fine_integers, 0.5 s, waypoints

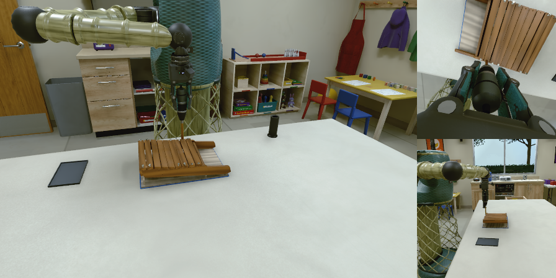R 553 -22 213, 0 0 -100, 18 -98 0, 35. Base. Camera 1463 4 517, -89 8 -45, 8 100 2
55333,-2182,21300,31276,2850,32,3518,0,0,0

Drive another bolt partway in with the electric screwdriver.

55362,-2163,21820,31296,2825,46,2532,1,0,-7
